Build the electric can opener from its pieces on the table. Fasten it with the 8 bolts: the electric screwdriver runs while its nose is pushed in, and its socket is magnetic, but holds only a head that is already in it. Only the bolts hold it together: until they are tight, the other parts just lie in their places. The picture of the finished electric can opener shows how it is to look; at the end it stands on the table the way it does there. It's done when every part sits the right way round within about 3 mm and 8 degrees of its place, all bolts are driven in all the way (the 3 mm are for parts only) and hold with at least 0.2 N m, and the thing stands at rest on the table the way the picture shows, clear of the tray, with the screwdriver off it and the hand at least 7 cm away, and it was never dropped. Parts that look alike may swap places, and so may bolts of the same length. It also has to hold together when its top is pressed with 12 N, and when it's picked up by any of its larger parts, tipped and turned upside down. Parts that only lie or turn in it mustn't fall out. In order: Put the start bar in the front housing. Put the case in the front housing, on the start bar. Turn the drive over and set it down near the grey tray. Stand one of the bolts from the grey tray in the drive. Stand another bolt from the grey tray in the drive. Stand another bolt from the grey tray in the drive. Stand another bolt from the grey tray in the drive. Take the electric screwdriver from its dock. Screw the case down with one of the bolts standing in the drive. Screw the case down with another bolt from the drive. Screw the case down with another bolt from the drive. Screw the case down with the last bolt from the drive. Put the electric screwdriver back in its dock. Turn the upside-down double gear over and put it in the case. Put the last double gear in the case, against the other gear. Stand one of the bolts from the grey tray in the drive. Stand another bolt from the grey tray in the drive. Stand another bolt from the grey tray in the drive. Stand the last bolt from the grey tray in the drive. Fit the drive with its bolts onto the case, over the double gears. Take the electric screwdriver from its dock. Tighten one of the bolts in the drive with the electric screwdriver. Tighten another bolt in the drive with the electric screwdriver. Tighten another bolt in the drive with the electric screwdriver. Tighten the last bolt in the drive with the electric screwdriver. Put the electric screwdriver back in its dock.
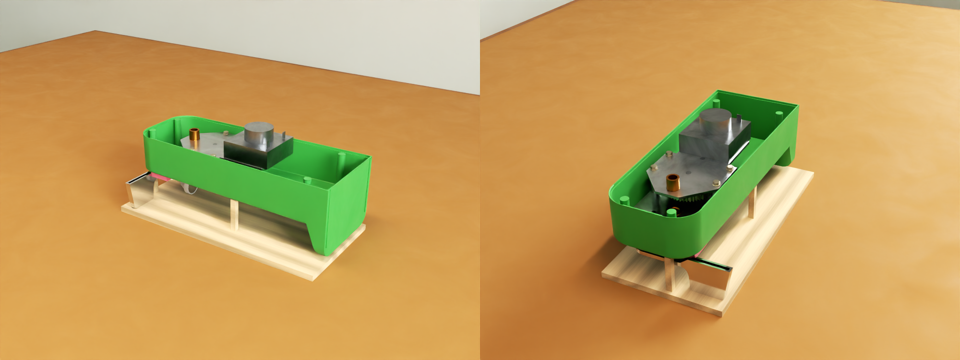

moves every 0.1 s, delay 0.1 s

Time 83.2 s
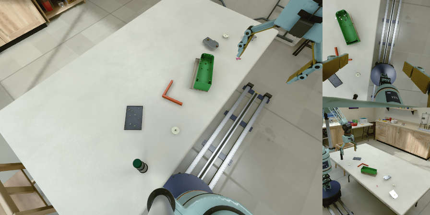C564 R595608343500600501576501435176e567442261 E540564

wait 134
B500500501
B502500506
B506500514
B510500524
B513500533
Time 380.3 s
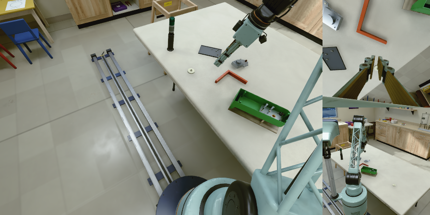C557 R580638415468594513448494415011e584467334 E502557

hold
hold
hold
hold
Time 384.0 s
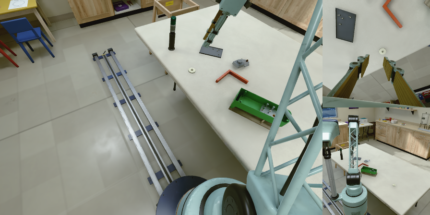C557 R560616438475597504485500401051e567468340 E502557

R475479529502482496500
R476481528503482496500
R477482528503481496500
R477484527503481496500
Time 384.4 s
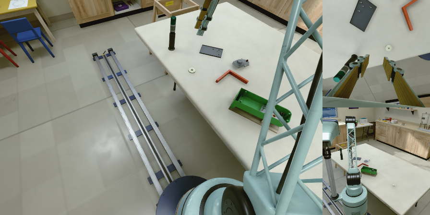C557 R550607449481598500512502401051e559472346 E502557

R475485527502481496500
R474485528502482496500
R474486530503482495500
R473486531503481495500
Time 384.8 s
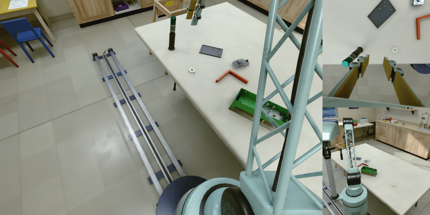C557 R540600461488599498538502407051e551479353 E502557

R472487531503481496500
R471490532502482496500
R472491531502483496500
R473498530502484496500
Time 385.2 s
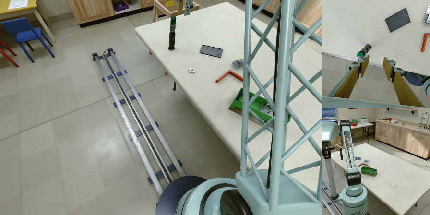C557 R529594474496600498561501421051e542489362 E502557

R478506526502486497500
R484516520502491498500
R492521512502495499500
R497521506
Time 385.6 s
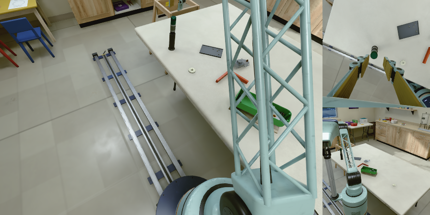C557 R521597483501600499573499432051e536498369 E502557

R499517502
R500509500
hold
hold
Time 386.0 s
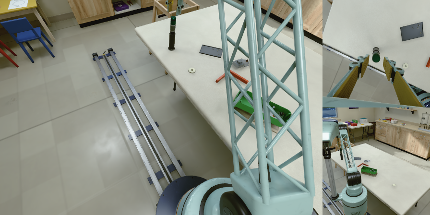C557 R520603484500600500574500433051e536499370 E502557

hold
hold
hold
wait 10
R500506500500500500495
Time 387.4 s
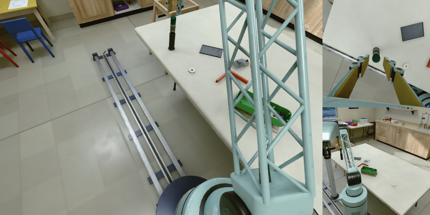C557 R520603484500600500574500433051e536498369 E502557

R500516499
R500528498
R499536499
R499539499
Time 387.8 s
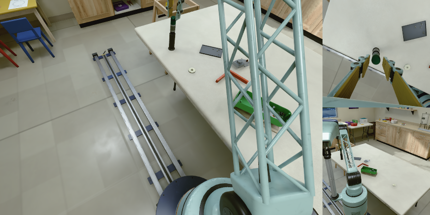C557 R520610484500600500574500433046e536500370 E502557

R499538500
R500530500
R499519500
R499510500
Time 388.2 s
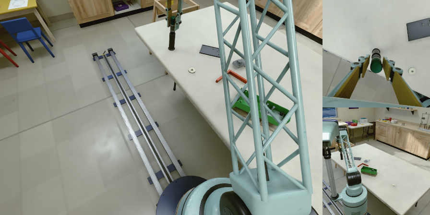C557 R520625483500600500574500433046e535504373 E502557

R499505500
R500504500
hold
hold
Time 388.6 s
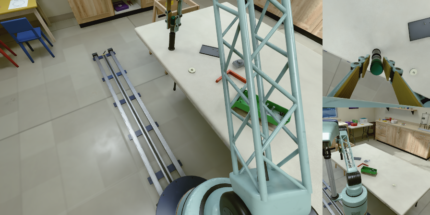C557 R520627484500600500574500433046e535504374 E502557

hold
R500500500500500500460
R500500500500500500460
R500500500500500500460
R499500500500500500467
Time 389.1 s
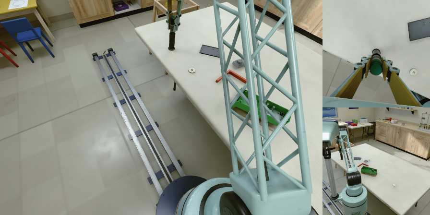C557 R520627484500600500574500433033e535504374 E502557

hold
hold
hold
hold
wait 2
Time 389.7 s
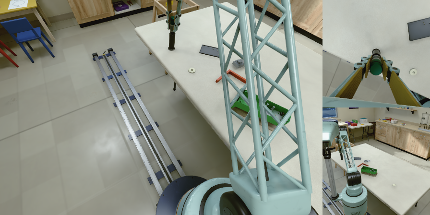C557 R520627483501600500574500433033e535504374 E502557

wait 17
R500497500
R500492501
R500485500
R500480500
R500478500
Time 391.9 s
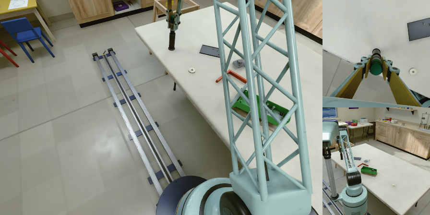C557 R520623483500600500574500433033e535503372 E502557

R501477501
R501476500
R500475500
R499473500
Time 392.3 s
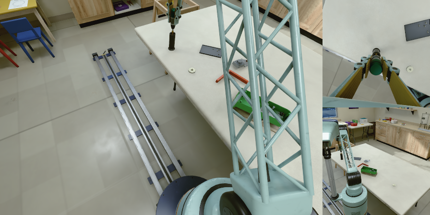C557 R520614483500600500574500433033e536500371 E502557

R499472500
R499470500
R499467500
R499467500
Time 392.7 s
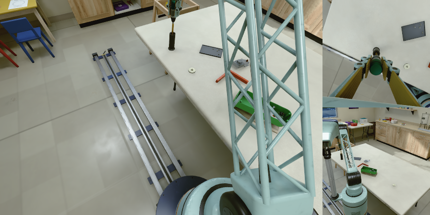C557 R520602484500600501574500433033e536498369 E502557

R500469500499500500500
R501476500
R501483500
R501490500499500500500
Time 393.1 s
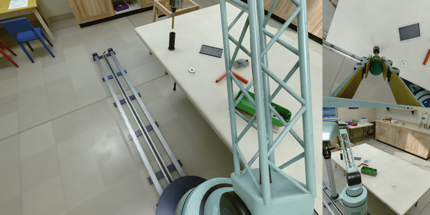C557 R520591483500600500574500433033e536497368 E502557

hold
R500499500
hold
hold
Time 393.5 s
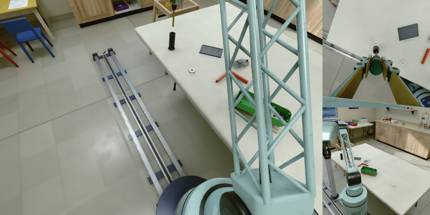C557 R520589483500600499574499433033e536497369 E502557

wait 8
B500500499
B500500489
B500500471
B500500454
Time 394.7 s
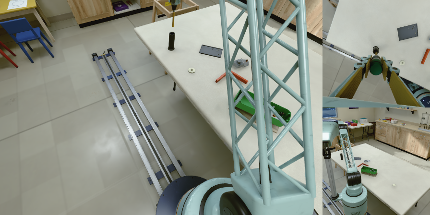C557 R520589483501600499574499433033e536497368 E502557

B499500447
B499500452
B500499467
B500499486
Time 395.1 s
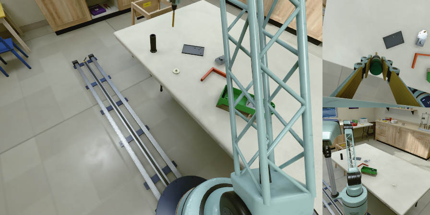C557 R520589483499600499574500433033e538497369 E502557

hold
hold
hold
hold
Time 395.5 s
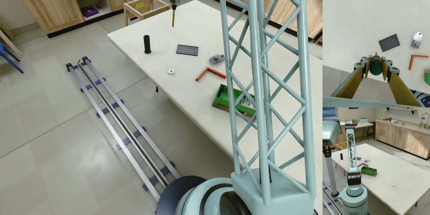C557 R520589483501600499574499433033e536497368 E502557

hold
hold
hold
hold
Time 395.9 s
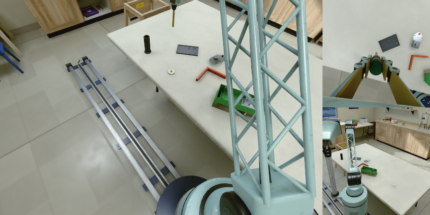C557 R520589483500600499574499433033e536497369 E502557

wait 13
R502500499
R507502497
R514504495
R523506492
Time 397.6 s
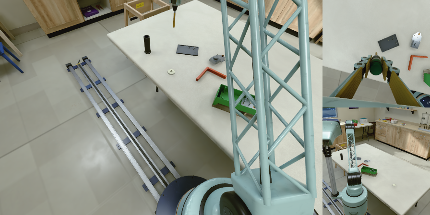C557 R523590482501600499574499433033e537496367 E502557

R532507489
R540507486
R545506484
R546507483500500500500
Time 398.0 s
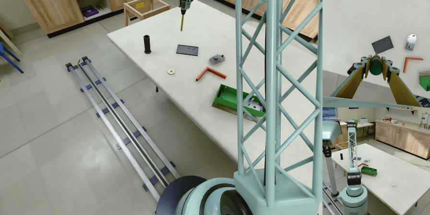C557 R538594477500600500574500433033e546489362 E502557

R546507483
R547508483
R547508483
R545509483500500500500
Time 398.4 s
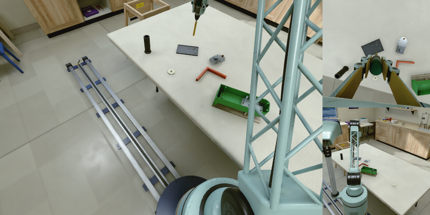C557 R557598470499600500574501433033e556483357 E502557

R543510483
R543512483
R543516484
R542520485
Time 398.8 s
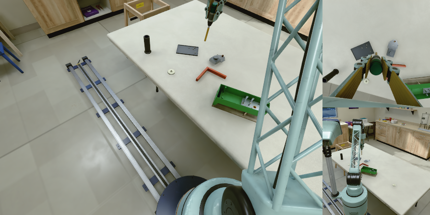C557 R575604464499600501574502433033e565479353 E502557

R539524487
R532528489
R524529492
R513529496
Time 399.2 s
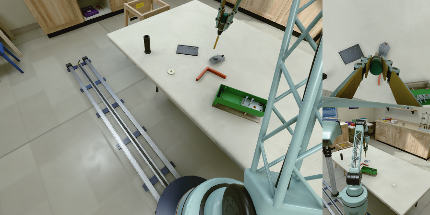C557 R589615459498600500574501433033e572481354 E502557

R506524498
R502517500
R500510500
R500504500
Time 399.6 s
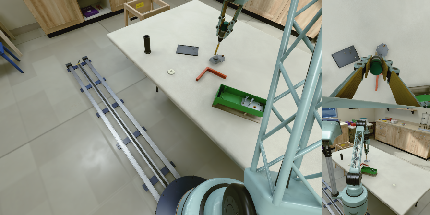C557 R590623459500600500574500433033e573484356 E502557

hold
hold
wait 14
R500500500
R500501501
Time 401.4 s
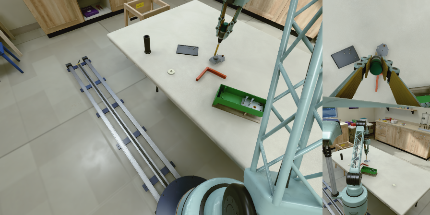C557 R590624459500600500574501433033e573484356 E502557

R501502501
R501503501
R501503500
R500502500
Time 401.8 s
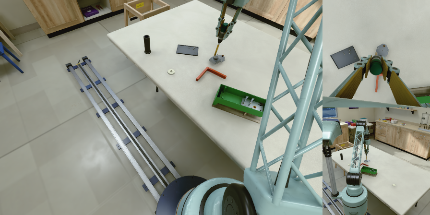C557 R591625459500600500574500433033e573484357 E502557

R500501500501494500500
R500501499501479500500
R500500499501466500500
R500499500500460500500
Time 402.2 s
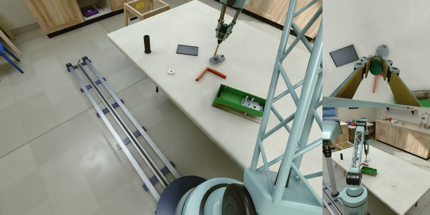C557 R591626459499600501586501448033e573484357 E502557

R500499500500459500500
R501499499500459500500
R502499499500460500500
R502500500500460499500
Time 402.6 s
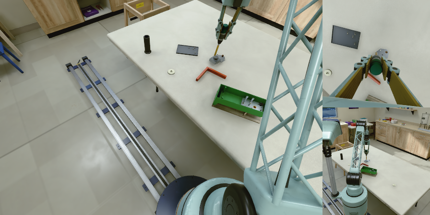C557 R591626459499600501600501505033e574484357 E502557

R501500501500472499500
R500500501500502499500
R499500500500528499500
R499500499500540499500
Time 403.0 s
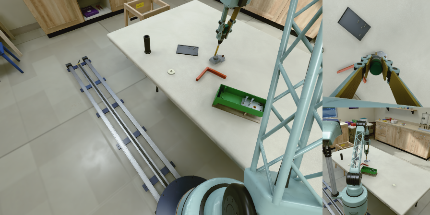C557 R591626459499600501595501530033e574484357 E502557

R500500499500541499500
R500500501500541500500
R500500502500541500500
R499500501500541500500
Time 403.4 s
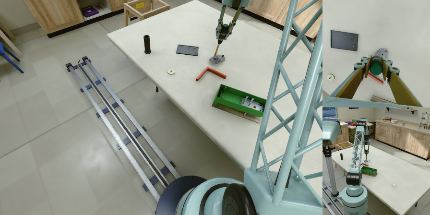C557 R591626459499600501594501465033e573484357 E502557

R498500500500534500500
R499500500501519500500
R500501500501506500500
hold
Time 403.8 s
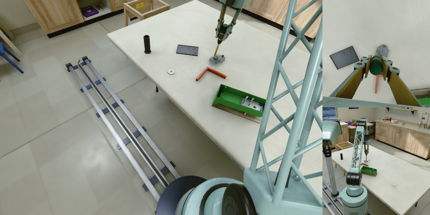C557 R590626459500600501573500432033e573484357 E502557

R500502500
hold
R499503500500500500500
hold
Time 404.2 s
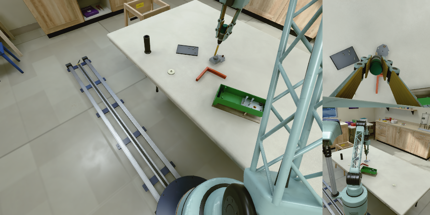C557 R591626459500600501573501432033e573484357 E502557

R500504500
hold
R500504500
hold
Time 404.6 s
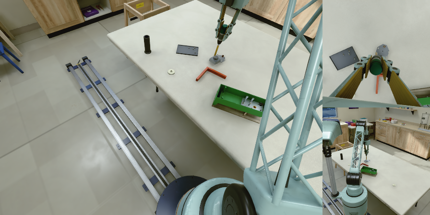C557 R590626459500600501573500432033e573484357 E502557

R500503500
R500501500
R501500500
R501500500
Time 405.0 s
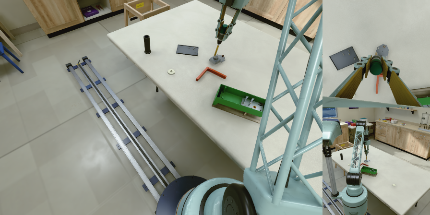C557 R590626459500600501573500432033e573484357 E502557

R500500500
R500500500
hold
hold
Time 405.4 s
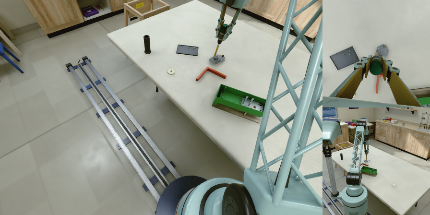C557 R591626459500600501573501432033e573484357 E502557

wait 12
R500500500
R500499500
R501497500
R501496500
R500494501
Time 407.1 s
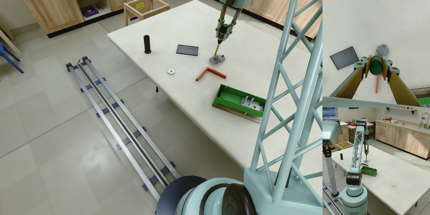C557 R591625459500600501573501432033e573484357 E502557

R500492501
R500490500
R500487500
R501485501
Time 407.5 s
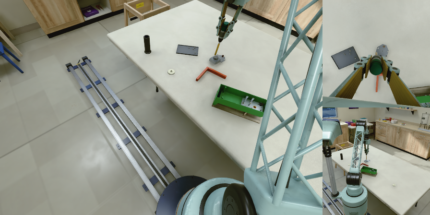C557 R591622459500600501573501432033e573483355 E502557

R501482502500499500500
R502482502
R502484501
R502490501
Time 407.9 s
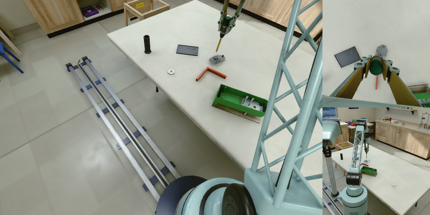C557 R592615460500600501574501433033e573481354 E502557

R500495501
hold
hold
hold
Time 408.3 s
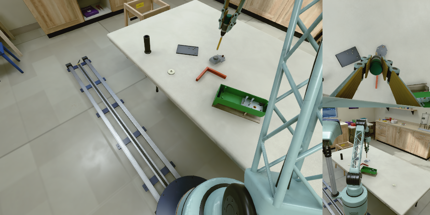C557 R592614460500600501574501433033e573481353 E502557

hold
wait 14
R501498497
R502495492
R503491483
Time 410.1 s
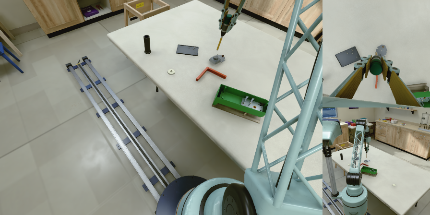C557 R592613459500600501574501433033e573480352 E502557

R505486473
R506482464
R507481458
R508481454
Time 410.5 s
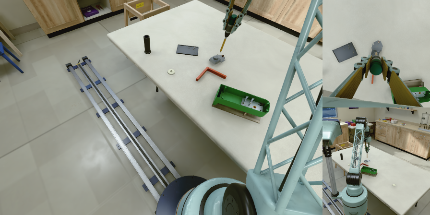C557 R594607445500600503574502433033e573469340 E502557

R509482452
R508483450
R508485450
R509486450
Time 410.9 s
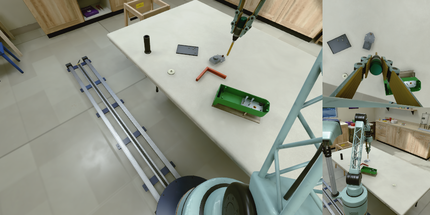C557 R598601425500600504574502433033e573458323 E502557

R509487449497500501500
R508488449
R507489450
R506490450
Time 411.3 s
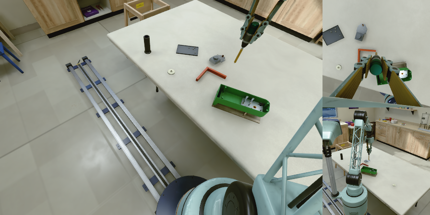C557 R601596404499600503574503433033e573449306 E502557

R507491450
R508493450
R508496449
R508500449
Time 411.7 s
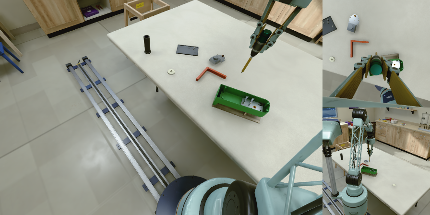C557 R604594384499600503574503433033e571443290 E502557

R508505449
R508510452
R507514459
R505518471
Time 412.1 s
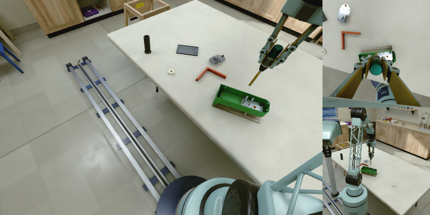C557 R607598364499600503574503433033e570440278 E502557

R503522484
R501524493
R500521498
R499516500
